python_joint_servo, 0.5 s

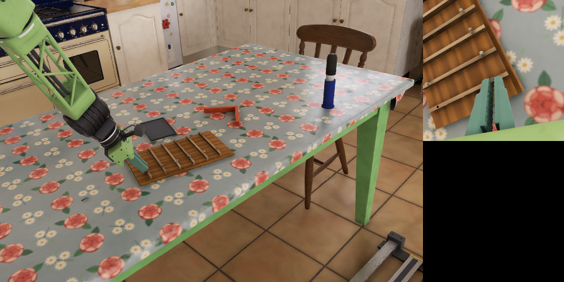R joints -12 53 98 -66 27 124, 972 97 26, 36 -35 -86, -77 -63 -7, 6. Torso joints 609. Base. Camera 250 -506 633, 77 40 -50, 43 -90 -7
arm.servo_j([-0.216, 0.916, 1.708, -1.146, 0.470, 2.158])
arm.gripper.move(0.006)
torso.move(0.609)
base.move(0.000, 0.000, 0.000)

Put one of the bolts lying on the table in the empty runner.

arm.servo_j([-0.216, 0.920, 1.708, -1.153, 0.469, 2.165])
arm.gripper.move(0.000)
